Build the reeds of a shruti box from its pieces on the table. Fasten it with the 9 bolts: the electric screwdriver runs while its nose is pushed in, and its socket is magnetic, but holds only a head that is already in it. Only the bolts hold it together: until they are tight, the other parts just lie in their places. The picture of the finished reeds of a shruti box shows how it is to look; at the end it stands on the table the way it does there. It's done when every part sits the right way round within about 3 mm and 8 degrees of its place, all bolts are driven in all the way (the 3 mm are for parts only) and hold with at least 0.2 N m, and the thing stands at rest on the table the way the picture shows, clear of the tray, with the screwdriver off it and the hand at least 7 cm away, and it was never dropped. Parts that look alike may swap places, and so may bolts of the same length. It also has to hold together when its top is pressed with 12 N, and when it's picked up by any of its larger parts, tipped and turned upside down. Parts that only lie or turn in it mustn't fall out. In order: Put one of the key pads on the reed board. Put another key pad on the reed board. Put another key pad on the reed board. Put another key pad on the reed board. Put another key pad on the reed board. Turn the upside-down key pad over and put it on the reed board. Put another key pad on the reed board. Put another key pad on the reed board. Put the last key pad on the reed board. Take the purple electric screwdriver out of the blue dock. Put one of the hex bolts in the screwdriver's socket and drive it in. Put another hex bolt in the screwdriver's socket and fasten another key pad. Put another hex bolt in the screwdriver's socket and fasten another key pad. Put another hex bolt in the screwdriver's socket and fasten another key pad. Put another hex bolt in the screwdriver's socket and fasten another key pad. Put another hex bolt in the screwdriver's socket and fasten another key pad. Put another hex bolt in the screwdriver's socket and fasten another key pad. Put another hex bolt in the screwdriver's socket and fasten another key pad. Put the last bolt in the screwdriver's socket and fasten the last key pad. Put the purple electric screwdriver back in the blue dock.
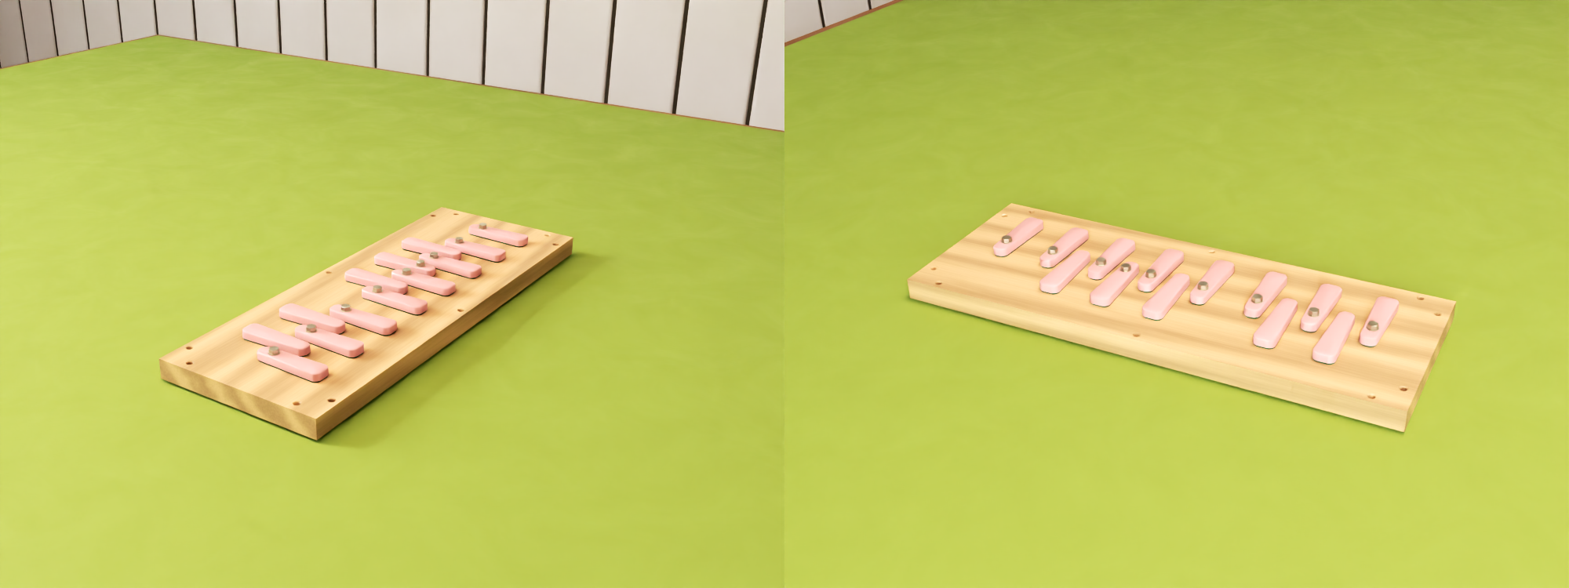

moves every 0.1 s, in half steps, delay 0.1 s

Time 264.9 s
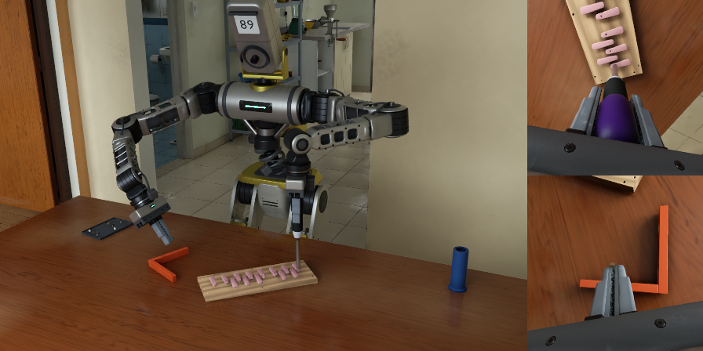C519 R428689655554579471444509418002e382626739 L519661632500600500520500598035e585601659

R583504440484494486500
R583506440484494486500
R584504442484494486500
R585504446484494486500
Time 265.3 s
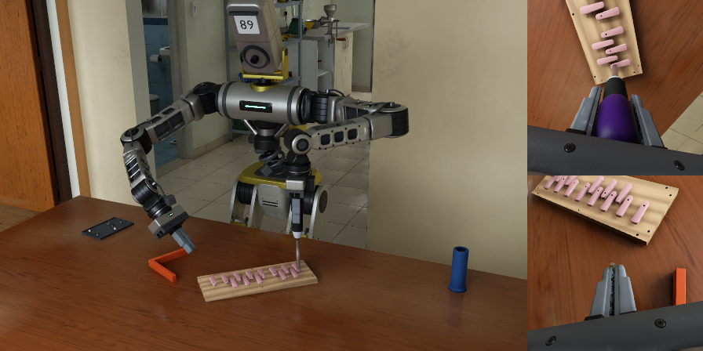C519 R446690642564569466449505414002e391633729 L519662632500600500520500598035e585601659

R580510450486494485500
R574516453487496489500
R561524463490498492500
R545530474495500495500
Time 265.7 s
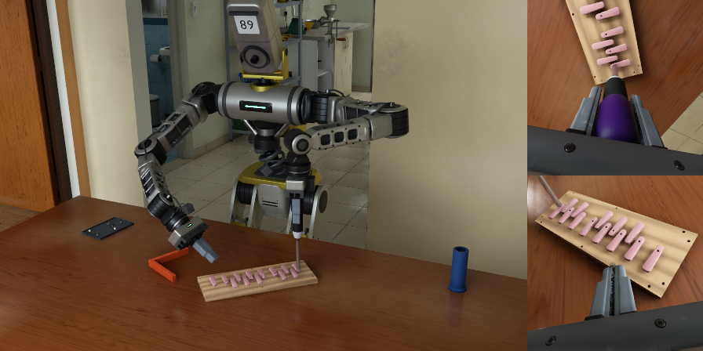C519 R463692632571559462453501412002e404640721 L519662632500600500520500598035e585601659

R526532483
R516532490500500500500
R507524494
R503516497
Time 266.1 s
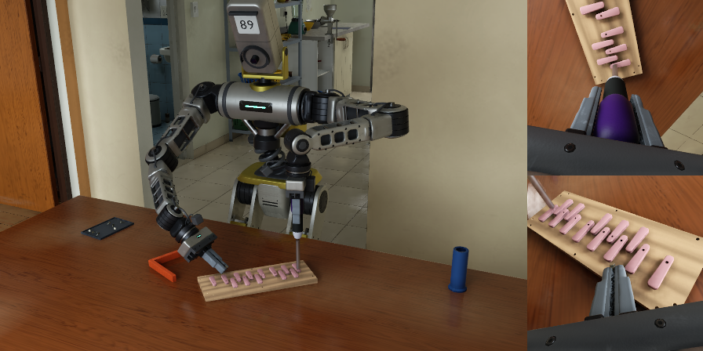C519 R468698629572557462453500412002e413645717 L519662632500600500520500598035e585601659

hold
R500512500
hold
hold
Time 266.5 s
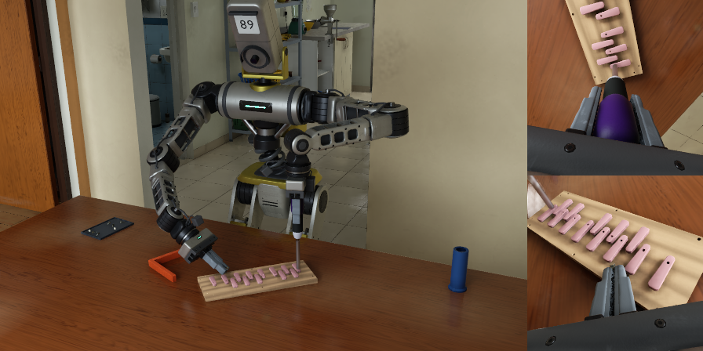C519 R468699628573557461453500412002e415645717 L519662632500600500520500598035e585601659

hold
hold
hold
hold
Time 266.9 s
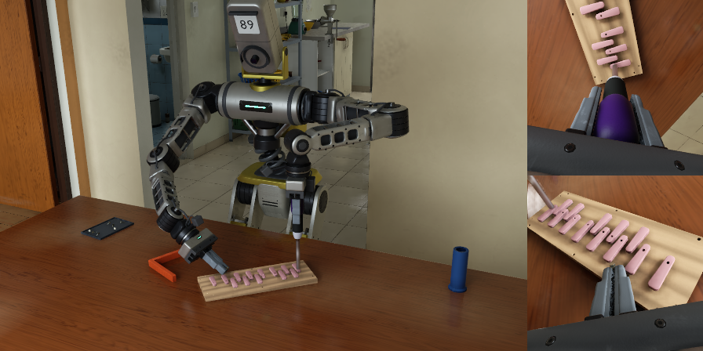C519 R468699628573557461453500412002e415645717 L519662632500600500520500598035e585601659

hold
hold
hold
hold
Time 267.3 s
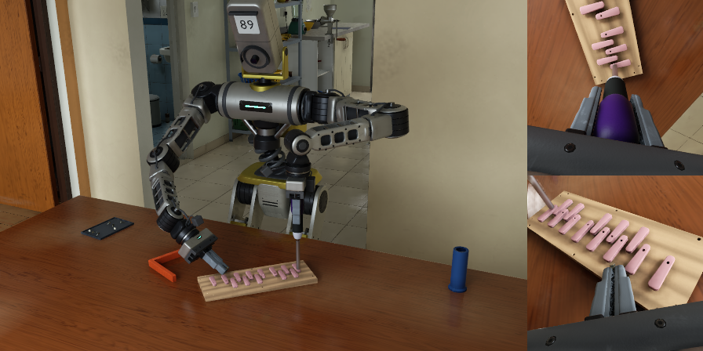C519 R468699628573557461453500412002e415645717 L519662632500600500520500598035e585601659

hold
hold
hold
hold
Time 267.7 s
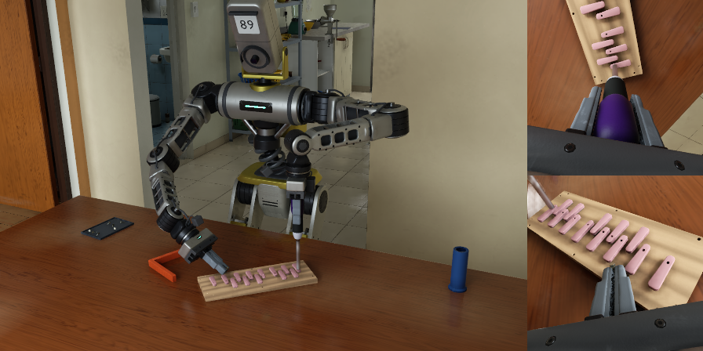C519 R468699628573557461453500412002e415645717 L519662632500600500519500598035e585601659

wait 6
L499508498
L499504498
L499500498
L500498500
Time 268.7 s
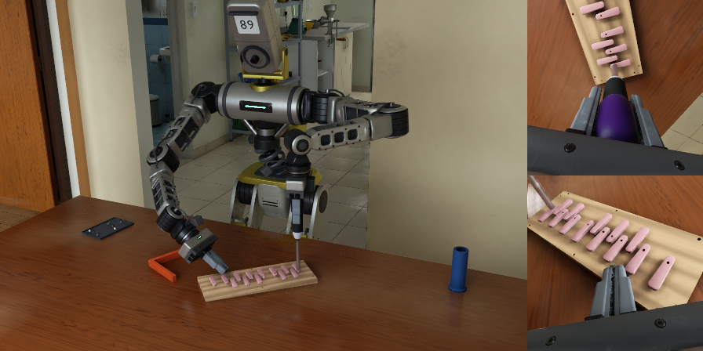C519 R468699628573557461453500412002e414645717 L519662632500600500519500598035e585601659

L500498500
hold
L499502498
hold
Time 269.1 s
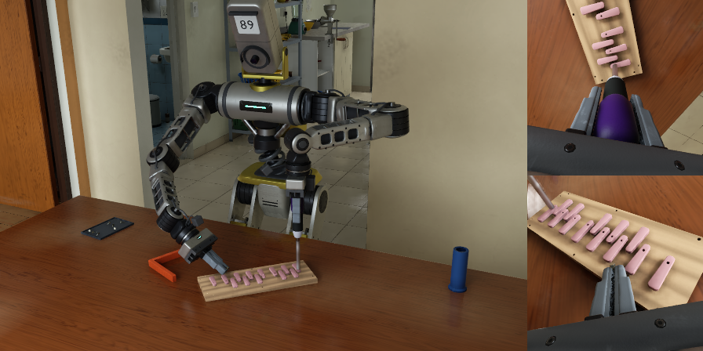C519 R468699628573557461453500412002e414645717 L519661632500600500520500598035e585601659

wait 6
L500498500
L500494500
L499484498
L499470498
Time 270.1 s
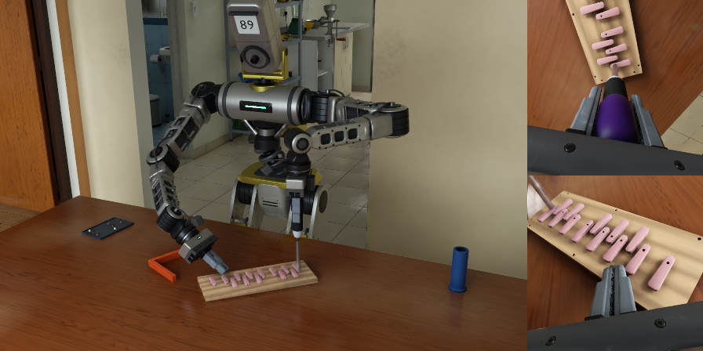C519 R468699628573557461453500412002e414645717 L519661632500600500520500598035e586601659

L499450498
R498510501 L499436498
R496502501 L499424498
R493490504501500502500 L494418500
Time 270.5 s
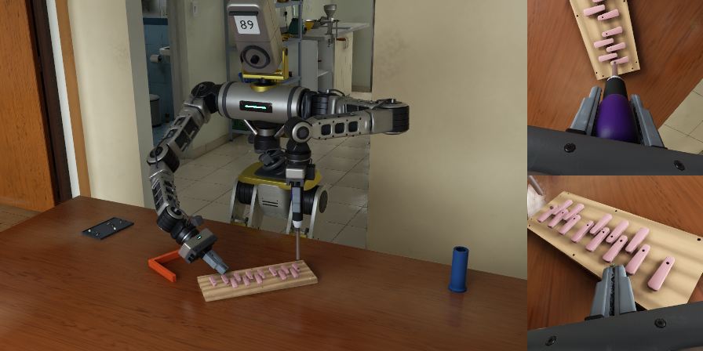C519 R468699628573557461453500412002e415645717 L519652632500600500520500598035e586598659

R492470515497498495500 L477430506
R493452527493496483500 L456448512e461468486
R499452544488492470500e457524547 L432468518
R505452559483488459500 L415482523
